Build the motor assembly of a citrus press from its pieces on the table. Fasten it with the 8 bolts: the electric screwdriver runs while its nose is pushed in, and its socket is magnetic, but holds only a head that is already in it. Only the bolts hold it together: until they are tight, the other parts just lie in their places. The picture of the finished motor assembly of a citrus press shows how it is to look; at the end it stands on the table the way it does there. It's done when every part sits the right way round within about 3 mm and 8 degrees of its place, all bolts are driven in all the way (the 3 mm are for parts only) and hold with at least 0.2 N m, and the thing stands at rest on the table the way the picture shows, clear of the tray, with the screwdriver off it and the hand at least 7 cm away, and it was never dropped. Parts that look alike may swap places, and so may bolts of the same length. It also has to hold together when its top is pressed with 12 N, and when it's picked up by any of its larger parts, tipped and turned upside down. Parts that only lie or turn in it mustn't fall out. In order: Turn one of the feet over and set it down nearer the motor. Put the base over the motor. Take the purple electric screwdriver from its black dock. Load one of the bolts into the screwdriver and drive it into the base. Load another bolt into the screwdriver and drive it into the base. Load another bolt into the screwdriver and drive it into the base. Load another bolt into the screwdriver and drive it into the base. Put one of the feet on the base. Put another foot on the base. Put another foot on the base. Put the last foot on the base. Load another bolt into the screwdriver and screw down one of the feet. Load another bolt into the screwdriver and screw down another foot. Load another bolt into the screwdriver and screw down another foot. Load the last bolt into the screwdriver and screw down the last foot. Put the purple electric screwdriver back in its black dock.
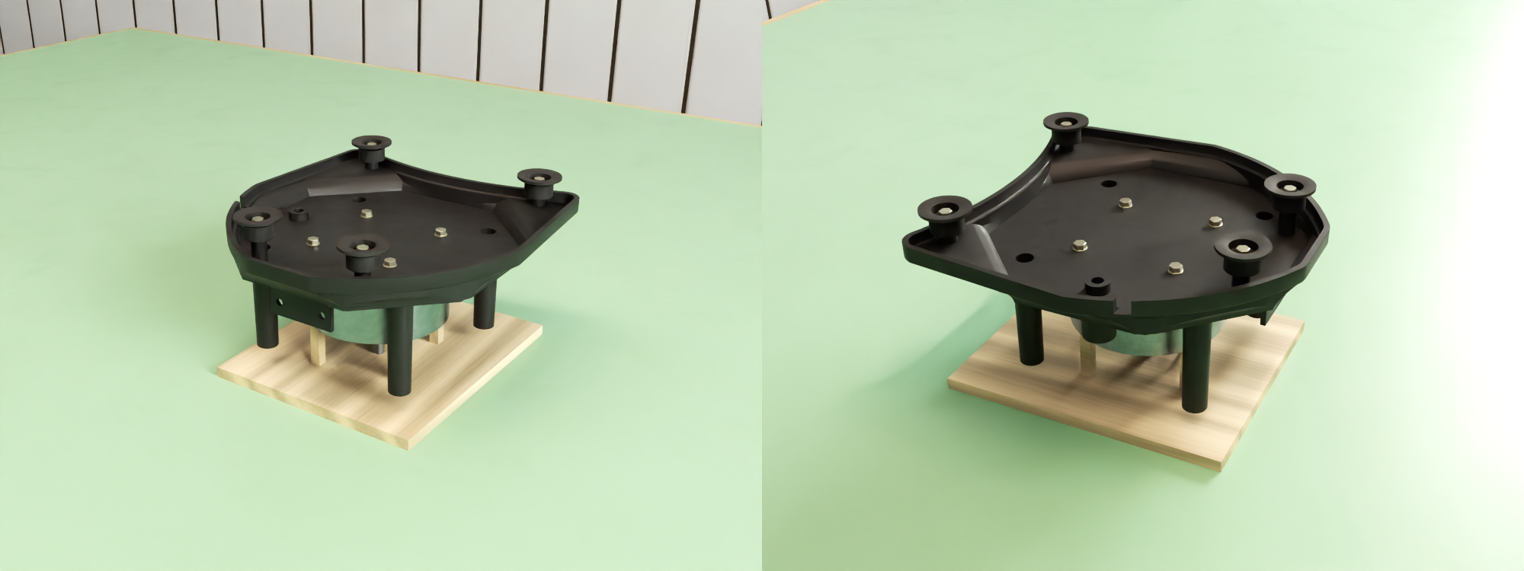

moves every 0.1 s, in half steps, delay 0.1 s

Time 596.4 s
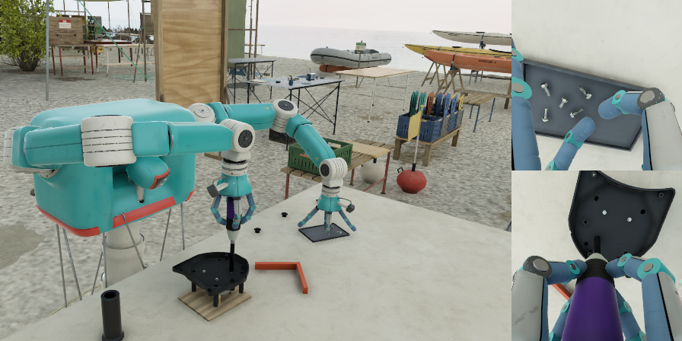C519 R491614493501600500474500597027t500478620i520500619m500519619r479500619e433554449 L567661585500600500491500400011t500512611i591500613m500488611r410500614e527577638

Ri465496473r535495473
R498504501i465496473r535495473
Ri465496473r535495473
R498506501i465496473r535495473
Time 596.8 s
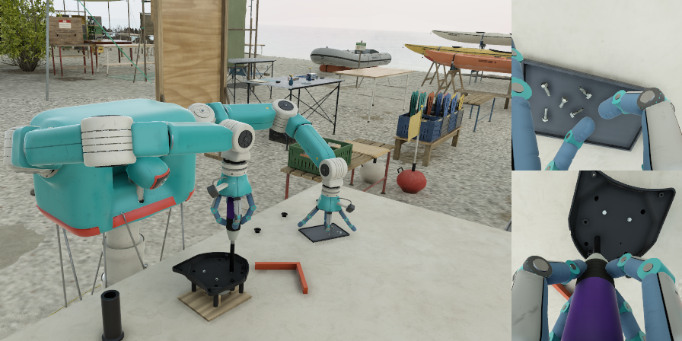C519 R491614493501600500474500597027t500478620i520500619m500519619r479500619e433554449 L567661585500600500491500400011t500512611i591500613m500488611r410500614e527577638

Ri465496473r535495473
Ri465496473r535495473
Ri465496473r535495473
Ri465496473r535495473
